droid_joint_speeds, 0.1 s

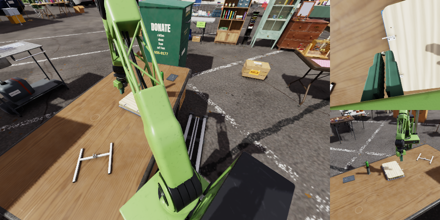R joints 16 37 110 20 27 -48, 816 -173 176, 17 11 -98, 28 -96 -5, 6. Torso joints 626. Base. Camera -2 138 790, 51 -49 -71, -70 -72 0

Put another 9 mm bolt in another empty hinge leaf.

[0.00, 0.25, 0.09, 0.30, -0.32, -0.33, 1.00, 0.000, 0.000, 0.000, 0.00]
